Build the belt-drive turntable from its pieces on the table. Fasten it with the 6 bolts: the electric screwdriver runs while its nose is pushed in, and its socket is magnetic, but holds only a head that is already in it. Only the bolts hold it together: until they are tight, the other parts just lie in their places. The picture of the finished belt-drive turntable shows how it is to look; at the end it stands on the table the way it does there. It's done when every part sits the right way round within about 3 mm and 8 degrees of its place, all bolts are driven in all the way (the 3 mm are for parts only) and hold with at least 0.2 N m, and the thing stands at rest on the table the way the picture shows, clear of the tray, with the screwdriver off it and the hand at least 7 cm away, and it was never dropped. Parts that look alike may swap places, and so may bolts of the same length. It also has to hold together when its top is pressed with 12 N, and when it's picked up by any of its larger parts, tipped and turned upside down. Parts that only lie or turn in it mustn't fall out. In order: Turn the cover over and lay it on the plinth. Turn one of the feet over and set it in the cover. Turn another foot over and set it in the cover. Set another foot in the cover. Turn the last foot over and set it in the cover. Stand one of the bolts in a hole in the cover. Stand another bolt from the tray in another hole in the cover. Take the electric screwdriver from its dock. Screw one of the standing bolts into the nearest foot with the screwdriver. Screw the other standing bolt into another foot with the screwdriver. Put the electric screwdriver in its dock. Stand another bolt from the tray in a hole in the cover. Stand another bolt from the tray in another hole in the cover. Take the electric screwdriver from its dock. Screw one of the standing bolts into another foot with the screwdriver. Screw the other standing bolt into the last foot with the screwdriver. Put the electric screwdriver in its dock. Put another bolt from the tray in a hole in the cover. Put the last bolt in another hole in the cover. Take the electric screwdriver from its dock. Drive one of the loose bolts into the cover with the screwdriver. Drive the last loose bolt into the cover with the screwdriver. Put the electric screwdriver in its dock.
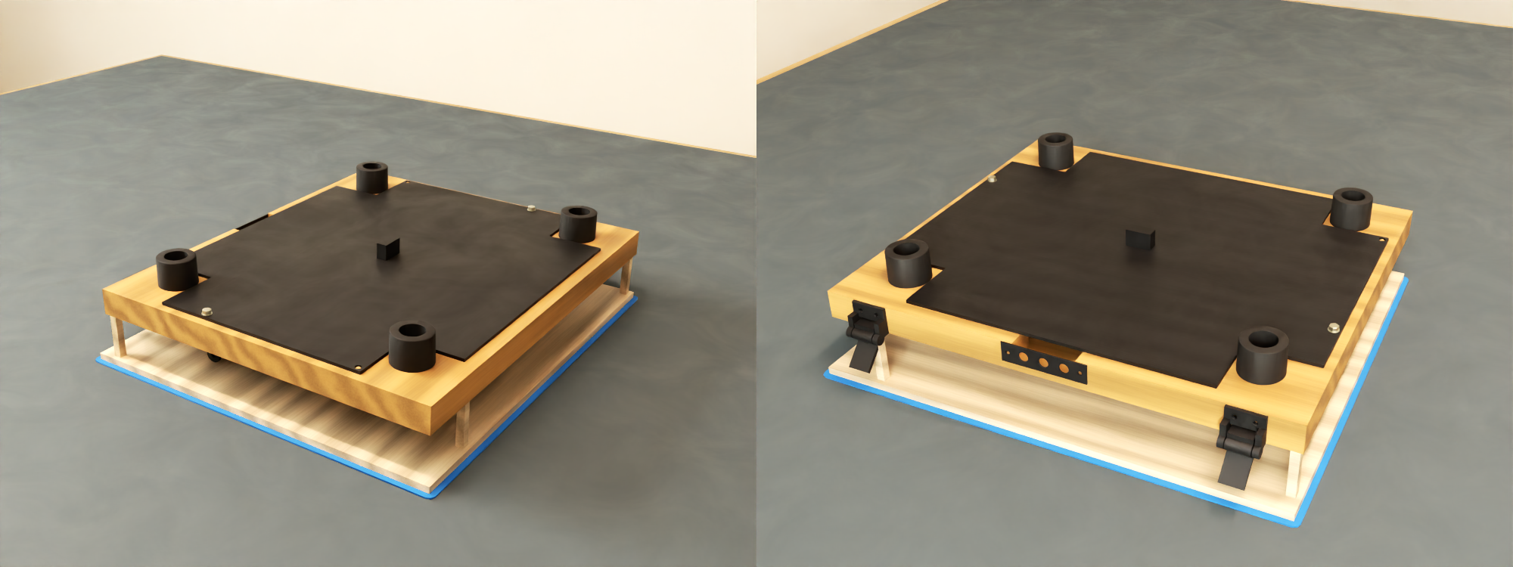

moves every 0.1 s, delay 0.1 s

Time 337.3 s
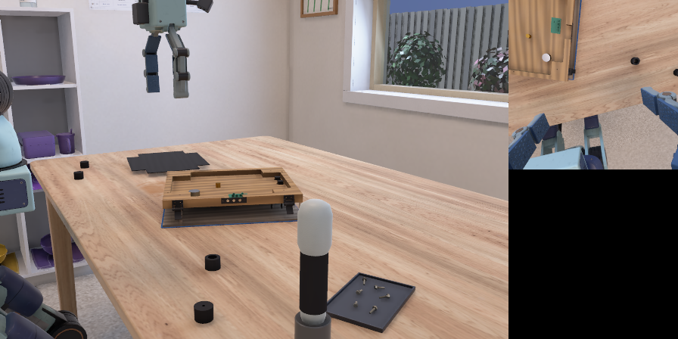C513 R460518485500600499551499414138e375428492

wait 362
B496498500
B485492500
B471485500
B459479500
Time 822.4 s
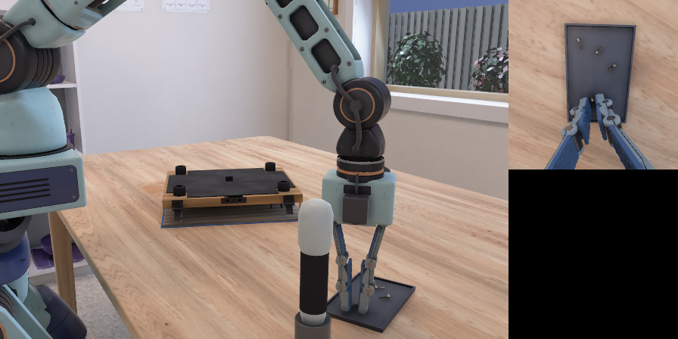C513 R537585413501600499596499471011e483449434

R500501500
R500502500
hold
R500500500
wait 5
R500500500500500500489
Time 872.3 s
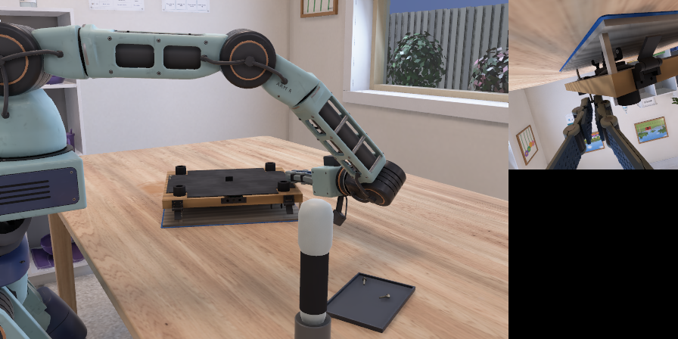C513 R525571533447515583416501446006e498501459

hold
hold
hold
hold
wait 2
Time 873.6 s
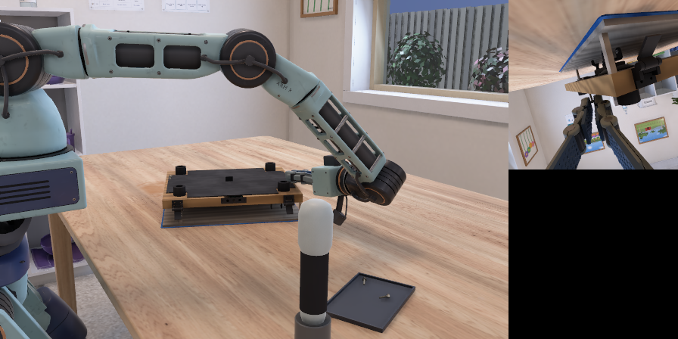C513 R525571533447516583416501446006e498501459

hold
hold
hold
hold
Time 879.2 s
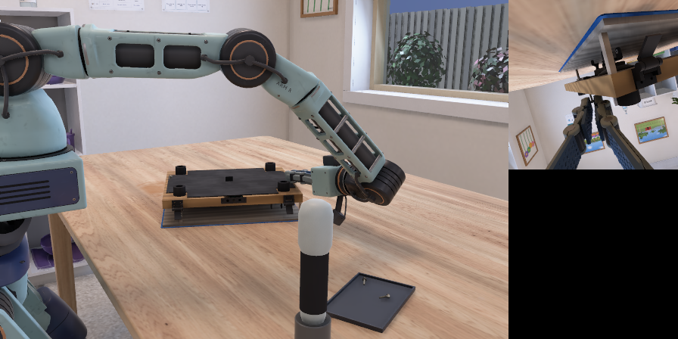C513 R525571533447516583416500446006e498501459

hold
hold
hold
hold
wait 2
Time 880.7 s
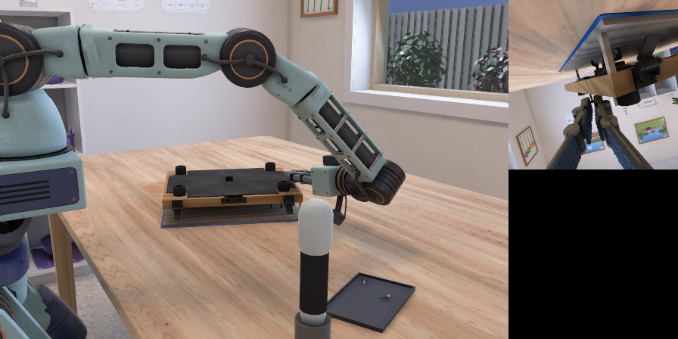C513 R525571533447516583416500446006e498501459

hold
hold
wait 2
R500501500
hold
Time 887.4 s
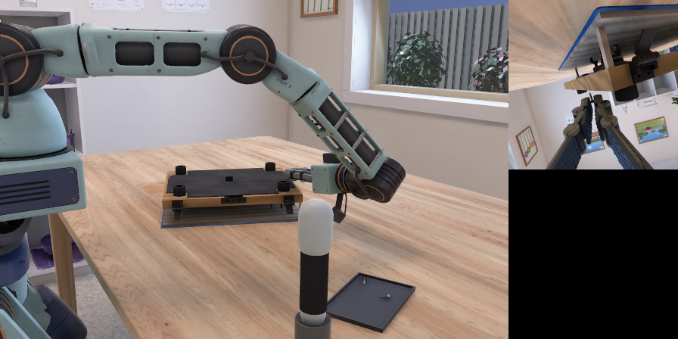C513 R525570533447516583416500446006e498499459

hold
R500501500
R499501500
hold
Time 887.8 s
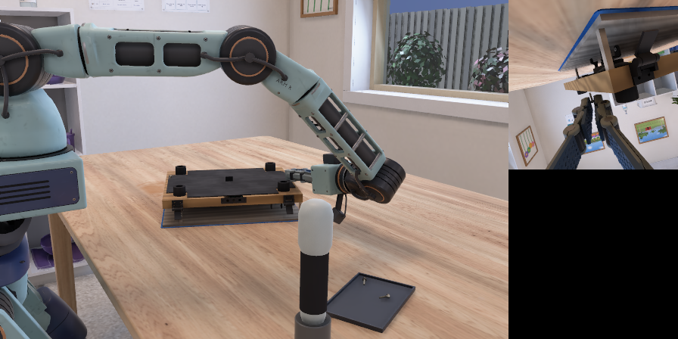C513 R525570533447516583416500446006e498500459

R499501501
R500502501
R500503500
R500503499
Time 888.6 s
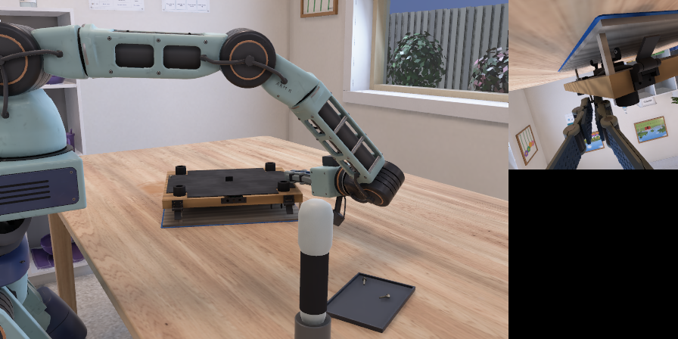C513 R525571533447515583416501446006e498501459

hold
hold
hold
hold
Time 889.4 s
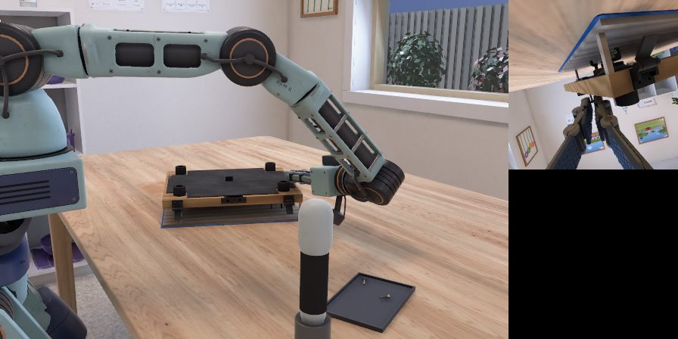C513 R525571533447516583416500446006e498500459

hold
hold
hold
hold
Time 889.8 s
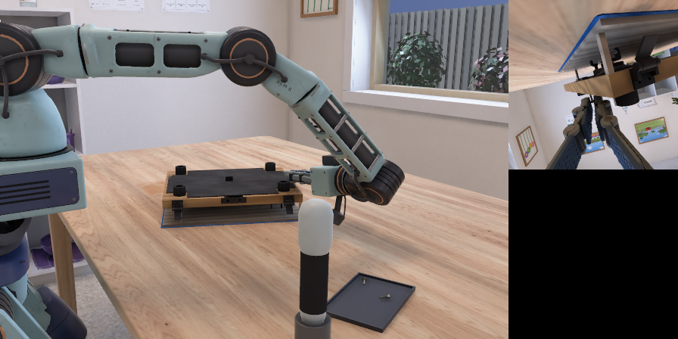C513 R525571533447516583416500446006e498500459

hold
hold
hold
hold
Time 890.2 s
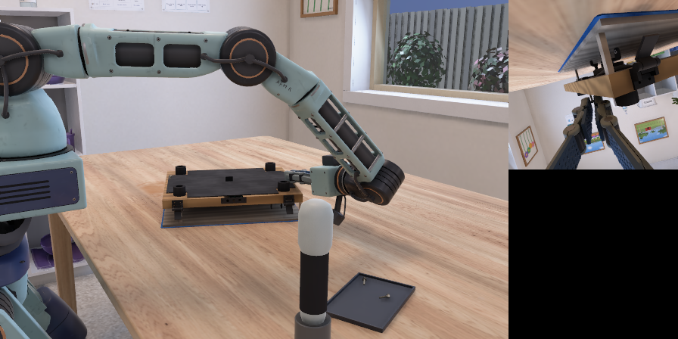C513 R525571533447516583416500446006e498500459

hold
hold
hold
hold
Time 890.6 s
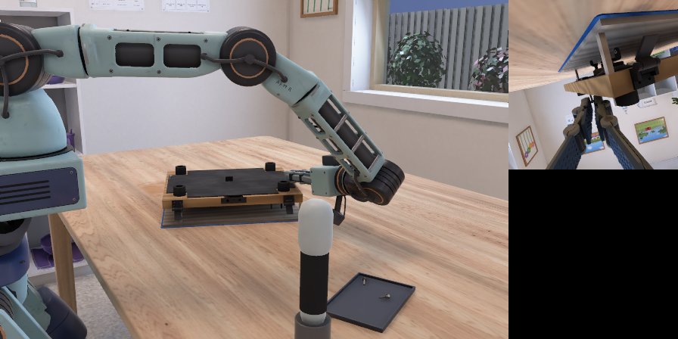C513 R525571533447516583416500446006e498500459

hold
hold
R501501500
R502501500
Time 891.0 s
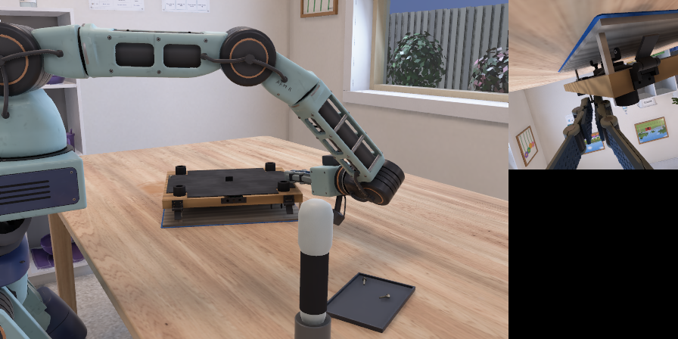C513 R525571533447516583416500446006e498500459

hold
R501501500
hold
R501502500
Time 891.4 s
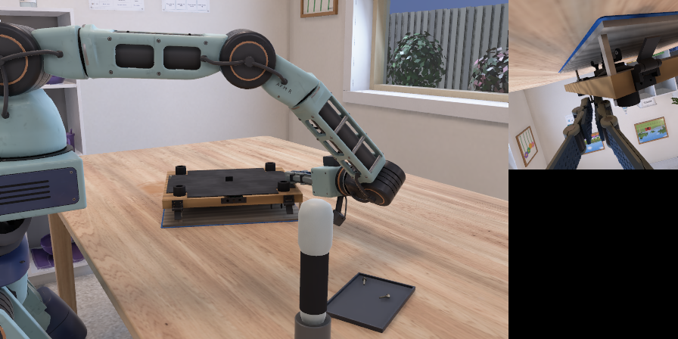C513 R525571533446516583416500446006e498501459

hold
R500502500
hold
hold
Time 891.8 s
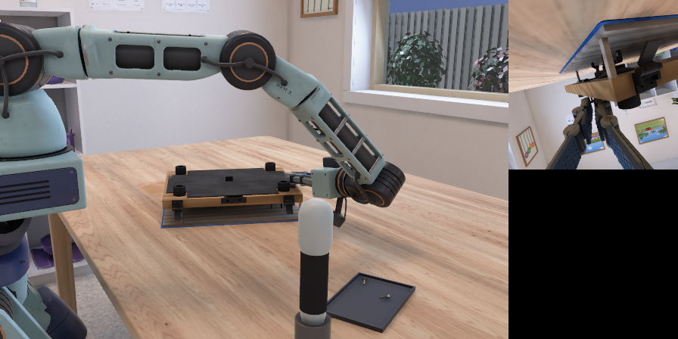C513 R525572533447516583416500446006e498502459

hold
hold
hold
hold
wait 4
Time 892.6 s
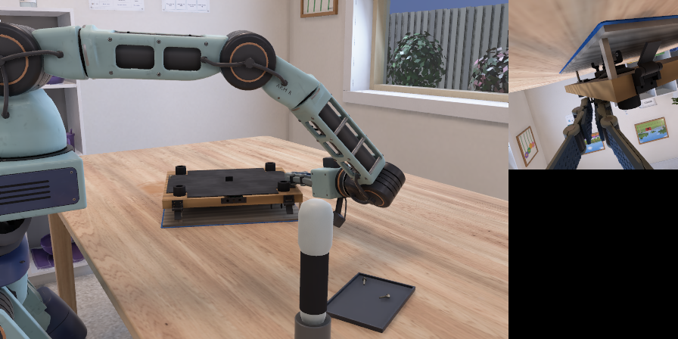C513 R525572533447516583416500446006e498502459

hold
hold
hold
hold
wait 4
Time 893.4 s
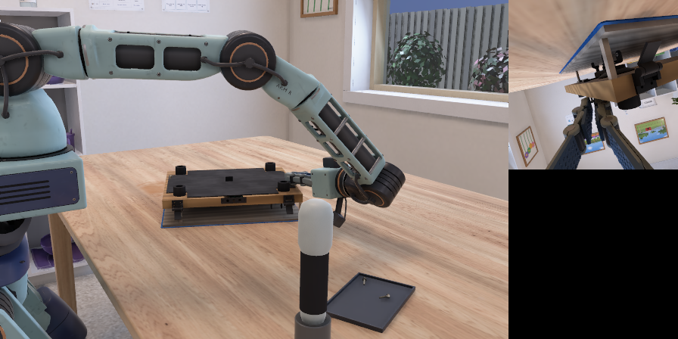C513 R525572533447516583416500446006e498502459

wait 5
R500500500500500500514
R500500500500500500507
hold
hold
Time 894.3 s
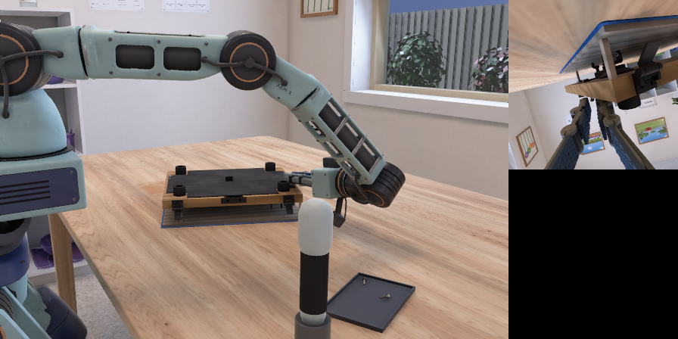C513 R525572533447516583416500446015e498502459

hold
hold
hold
hold
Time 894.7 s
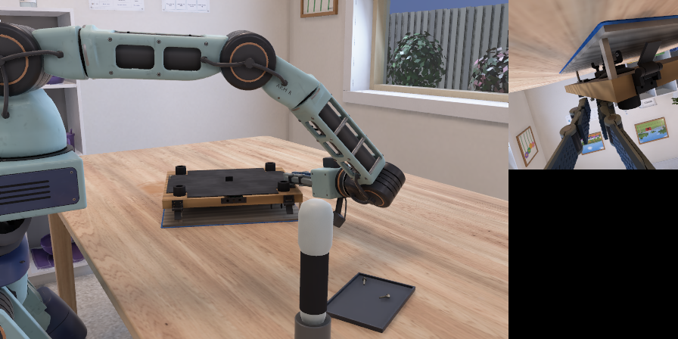C513 R525572533447516583416500446013e498502459

hold
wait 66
R501495499500500500540
R501485499500500500540
R500475497499500499540
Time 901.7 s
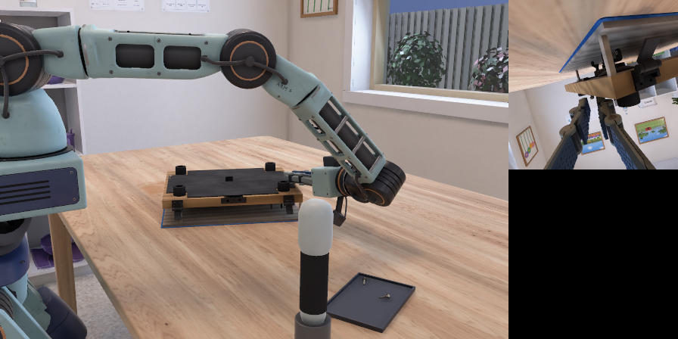C513 R525570533447516583416500446020e498501459

R500468495499500499529
R500461489499500498500
R500457483498499495500
R500456475497498493500
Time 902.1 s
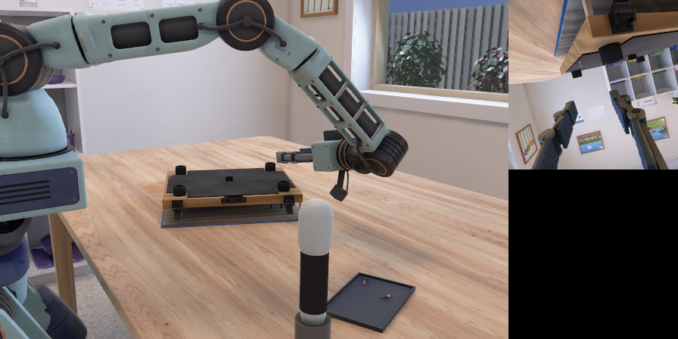C513 R525555529448519583416502446056e497486457

R500460467496498492500
R500466460496498490500
R499471454495497489500
R499476452494496488500
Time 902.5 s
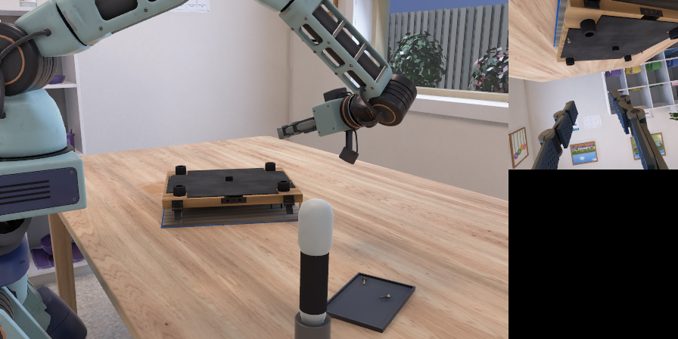C513 R525539514450531581417511445056e491464451

R499480451494495487500
R498484451494495488500
R497488449493495488500e483475491
R496491450493495487500
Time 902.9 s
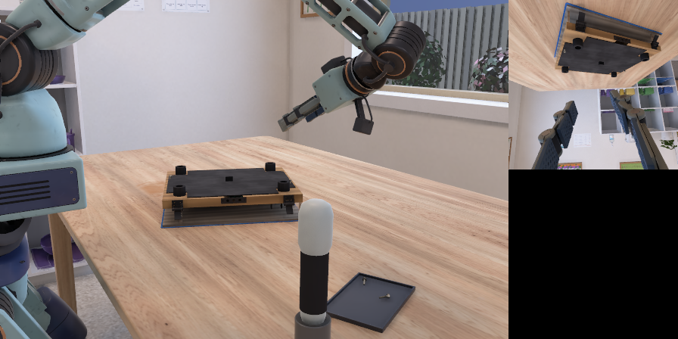C513 R524530492453548574424520439056e484450444

R497494452493494487500
R498496451493493487500
R498498449493493488500
R497498448492494488500
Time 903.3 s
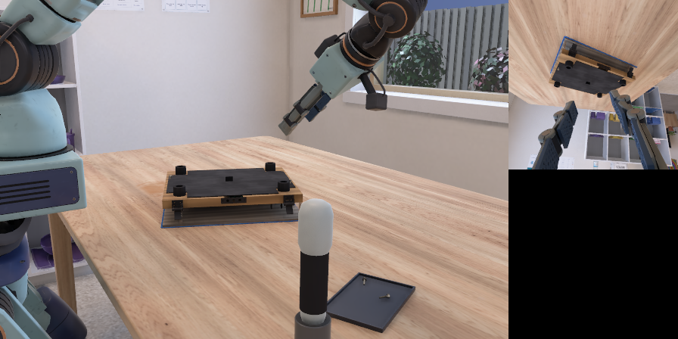C513 R523527470459564565434528430056e476440440

R497497447492494488500
R498497449492493489500
R500499447491493489500
R500499448492492489500
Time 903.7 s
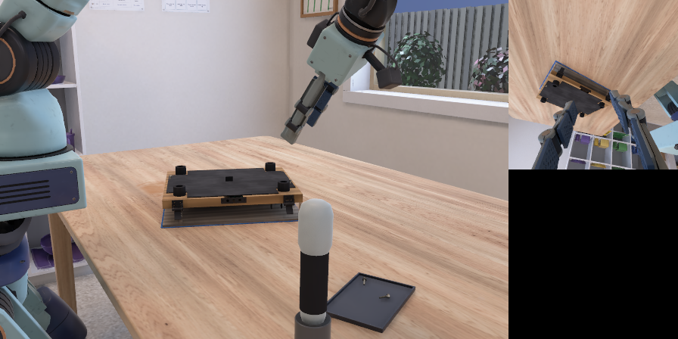C513 R522526447466578553446530421056e470434435

R498499447491492489500
R498499449491492490500
R499498449491492490500
R500499447491492490500
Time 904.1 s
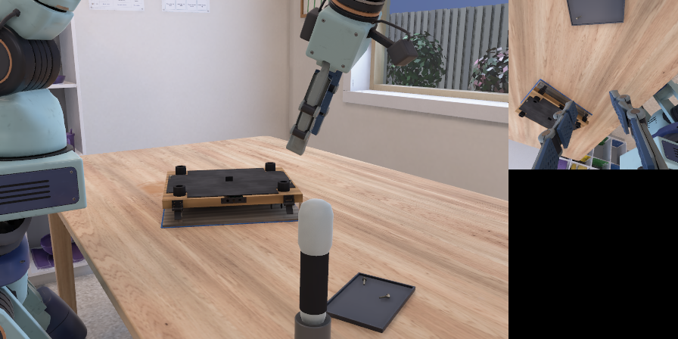C513 R521526424474588539461527412056e465431432

R497499448490492490500
R496499449490492490500
R497497449490492491500
R498497449490492492500
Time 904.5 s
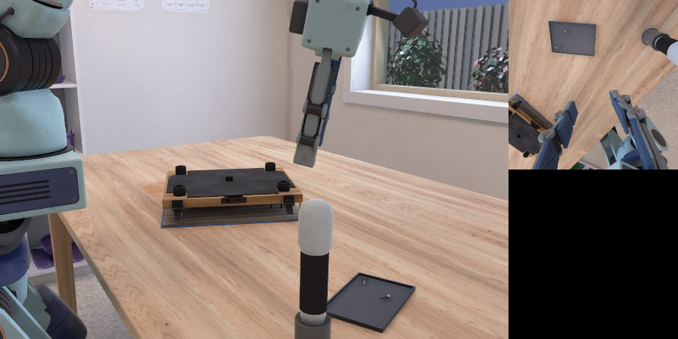C513 R520525401485596524476520405056e460428428

R498497450490491492500
R496498454490492493500
R496499459491493494500
R497500467492494495500
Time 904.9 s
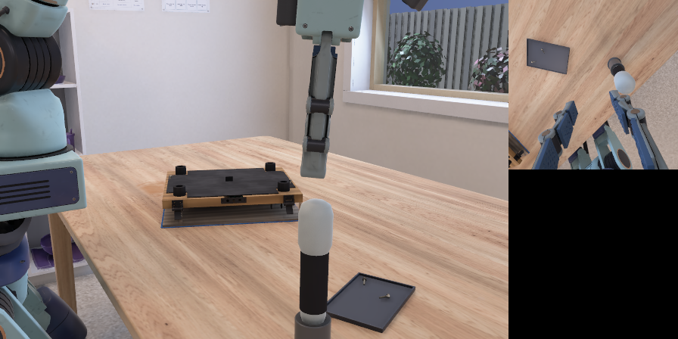C513 R518524380494599508490508401056e457426425

R498501473494495496500
R499503480495497497500
R500506488497498498500
R500506495498499499500
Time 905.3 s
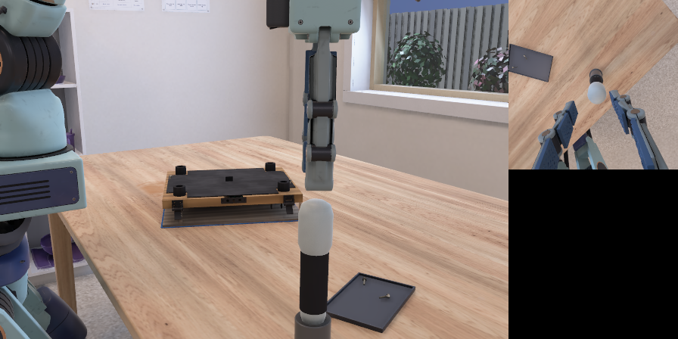C513 R518525369499600500496500400056e455426423

R501503498
hold
R500500500
hold
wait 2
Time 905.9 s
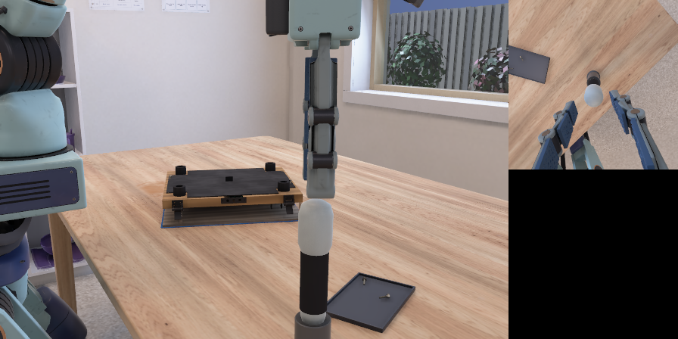C513 R518526369499600499497499400056e455426422

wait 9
R500501500
R500506500
R499513499500500501500
R499520498
R500523499
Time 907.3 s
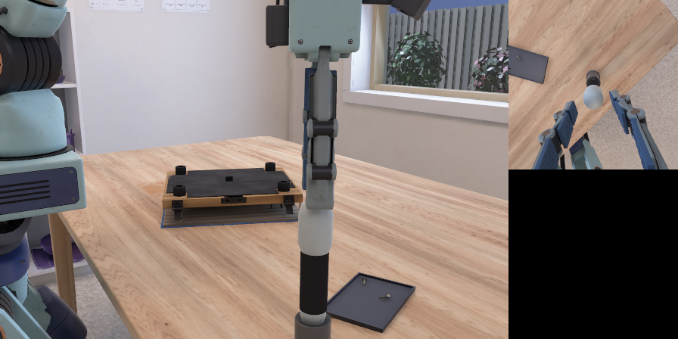C513 R517530368498600499497499400056e456427422

R501520500
R500516501
R500512501
R500508501
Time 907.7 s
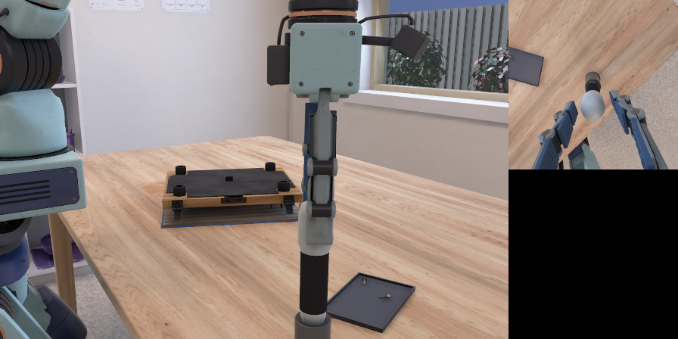C513 R517538368498600499497499400056e459429420

R500504501
hold
hold
R500500500501500500460
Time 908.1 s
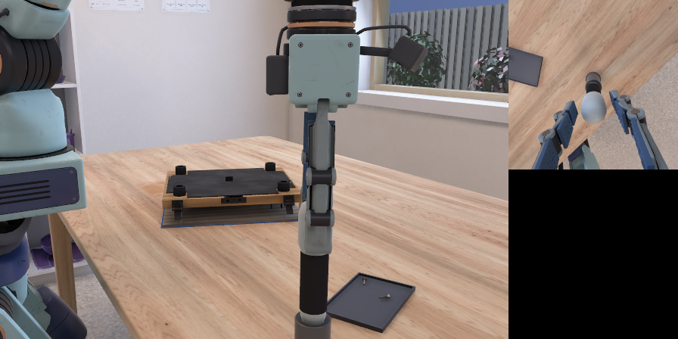C513 R517540368498600499497499400056e460430420

R500500500501500500460
R500500500500500500460
R500500500500500500462
hold
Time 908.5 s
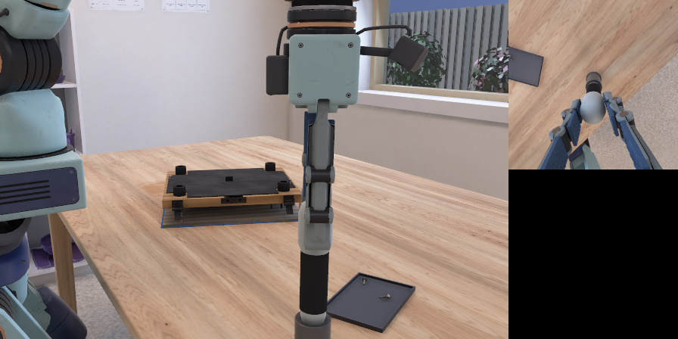C513 R517540369498600500497499400035e460430420

R500500500500500500500
hold
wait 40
R500499500
R500492500
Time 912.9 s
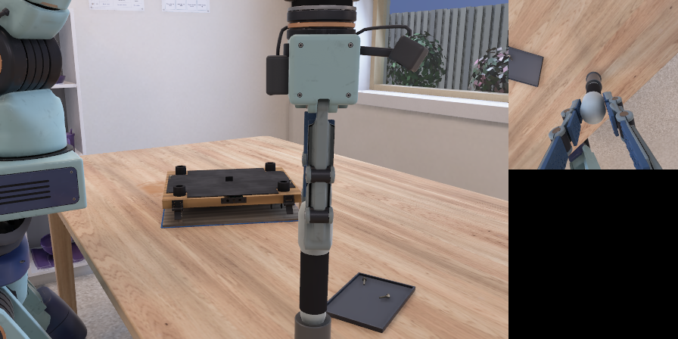C513 R517540368498600500497500400035e460430420

R500483500
R499473499
R499466500
R499462500
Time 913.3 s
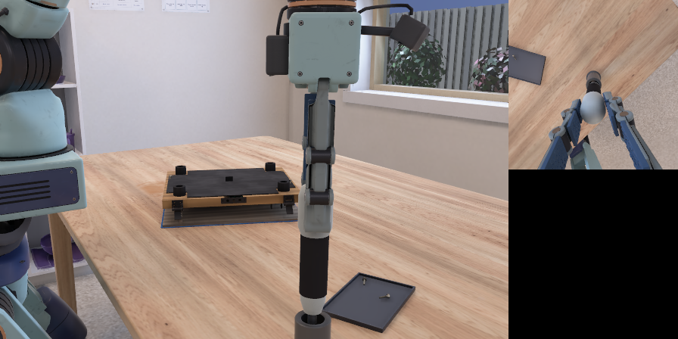C513 R517533368498600500497500400035e458428421

R499460499
R499465500
R501472502
R501481508
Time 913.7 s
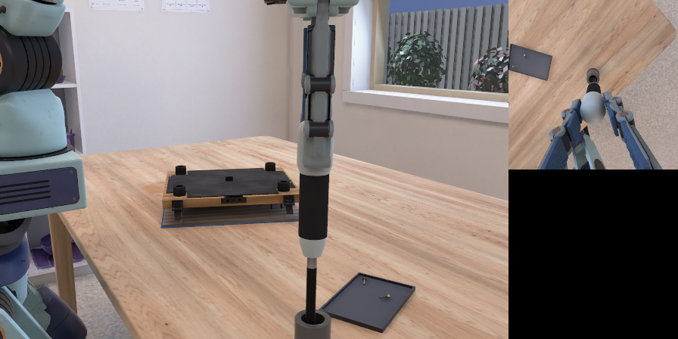C513 R517517368498600500497500400035e453424423

R501486515
R501489524
R502491531
R502494541
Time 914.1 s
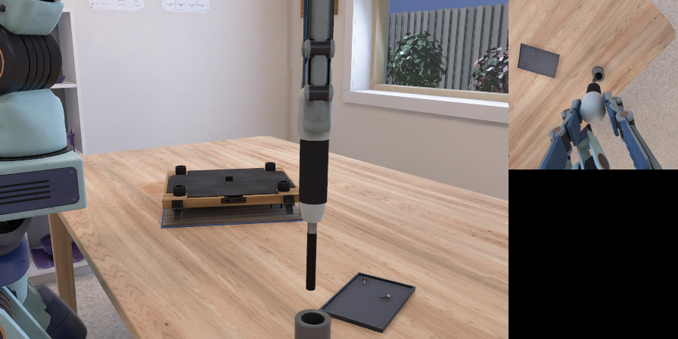C513 R517511375499600499497499400035e450422427

R503496548
R502499551
R502501553
R501501553
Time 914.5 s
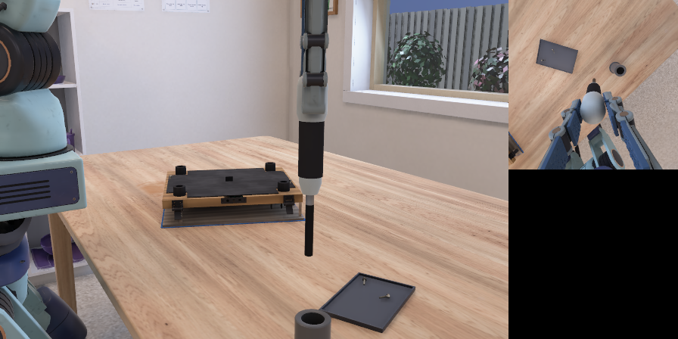C513 R519509394499600499497499400035e444418435

R501500552
R503499552
R504499554
R503499555501500500500
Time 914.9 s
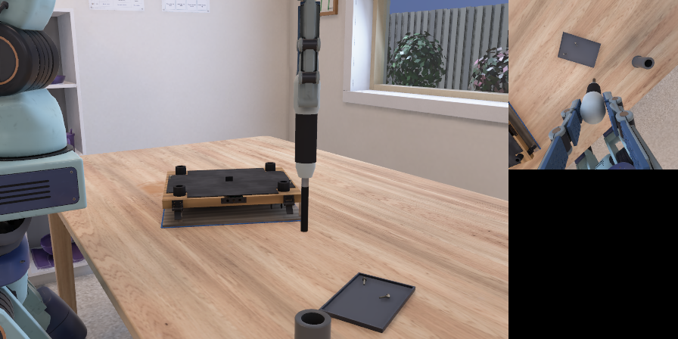C513 R519510417499600499497499400035e439415441

R502500552
R502502552
R503503553
R503503555501500500500
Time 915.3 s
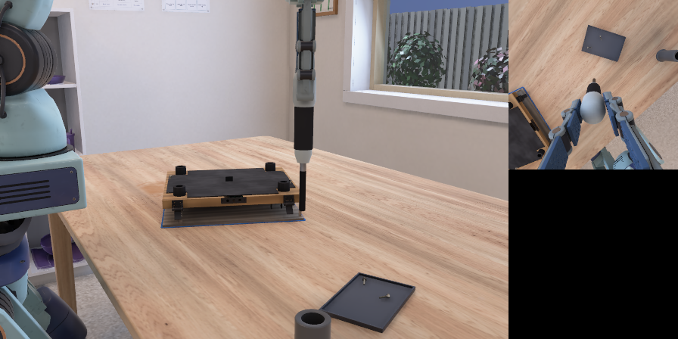C513 R521511441499600499497499400035e437415446

R504503554
R503503554
R501503554
R500503554
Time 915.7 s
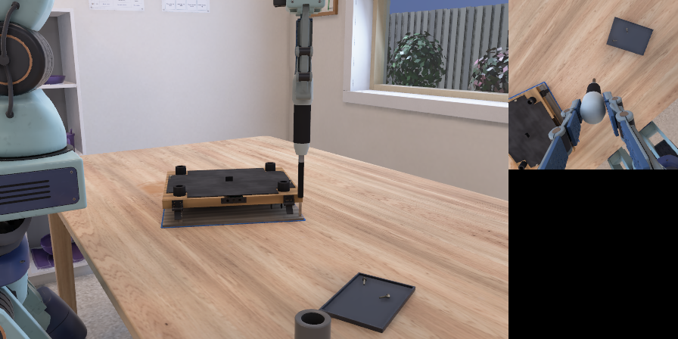C513 R522512465499600500497500400035e440416451

R501504555
R502502556
R503501556
R501502554
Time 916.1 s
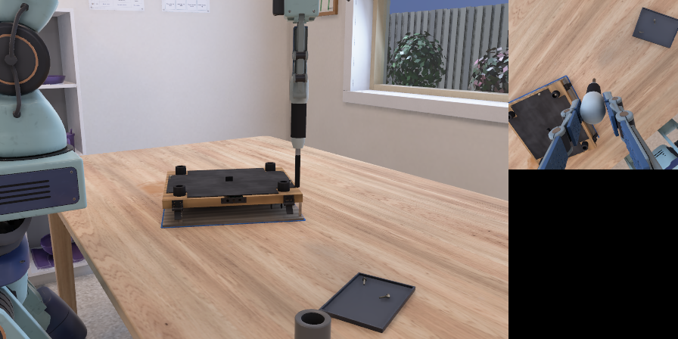C513 R523514489498600500496500400035e445419459

R500504552
R501503549
R502502547
R502503542
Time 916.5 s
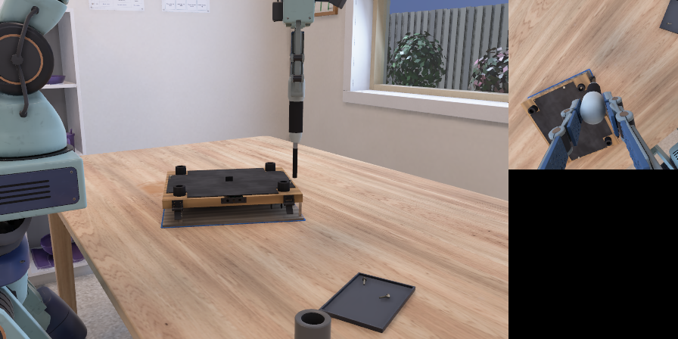C513 R523516513498600500497500400035e450424469

R501504537502500499500
R500504531
R499504526
R499504519
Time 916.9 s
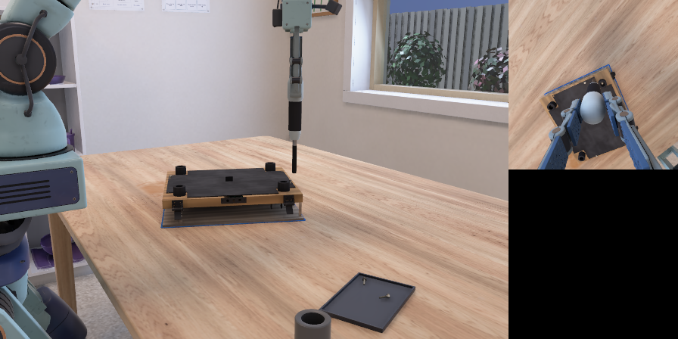C513 R524518529499600501496501400035e455430477

R500504512
R500502505
R500499502
R500498500
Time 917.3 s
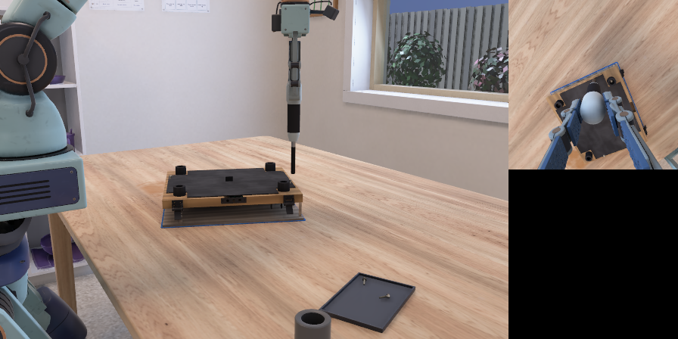C513 R524520535499600501496501400035e456433480

hold
hold
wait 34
R499500501
R498502501
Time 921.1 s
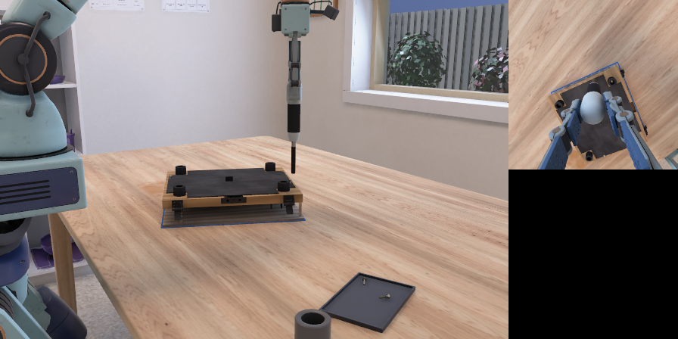C513 R524520535499600502496502400035e456432480

R497503502
R497503502
R497503501
R498504500
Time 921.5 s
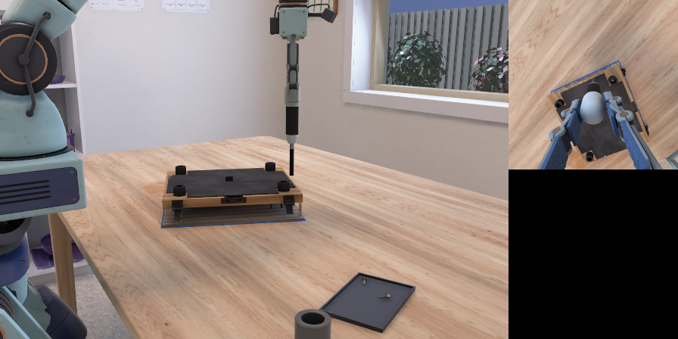C513 R523522536499600502497502400035e456433480

R499503500
R500502500
R500501500
R500501500
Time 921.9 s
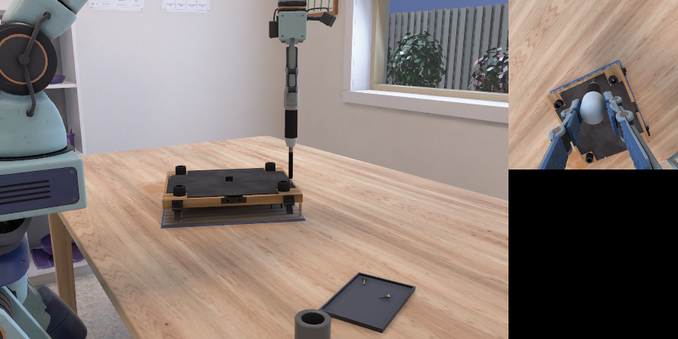C513 R523523536499600502497502400035e456433481

hold
R500500500
R500500500
R500501500
